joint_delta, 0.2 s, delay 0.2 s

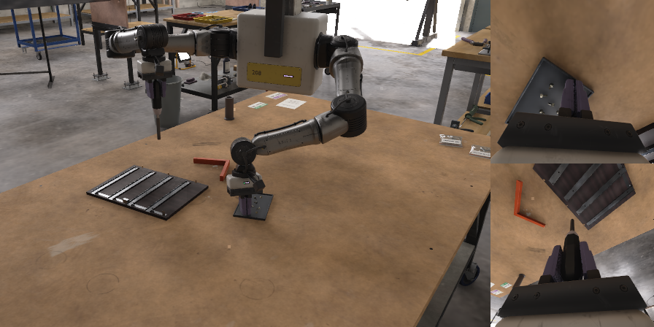R joints 90 55 -76 113 96 -103 9, 471 -268 293, 1 0 -100, 77 -64 1, 27. L joints 74 19 -96 78 63 -78 100, 598 86 19, 20 14 -97, 56 -83 0, 2. Torso joints 284. Base. Camera 1660 472 705, -85 -31 -43, -35 94 2

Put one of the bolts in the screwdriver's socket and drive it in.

R490493506509494526519473 L509506506512506488500498 B500500500
